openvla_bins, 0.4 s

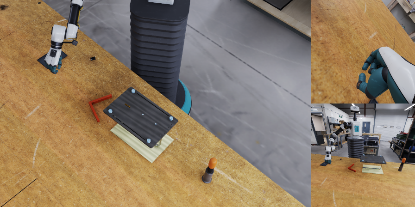R -549 -184 2129, -6 61 79, -31 75 -59, 1, tips 18 35 106, 18 59 108, 6 43 74, -10 40 66, -21 39 59. Base. Camera 1703, 5 -58 -81

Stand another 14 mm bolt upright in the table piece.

128 128 128 128 128 128 5 128 128 128 128 128 128 128 128 128 128 128 128 128 128 128 98 92 112
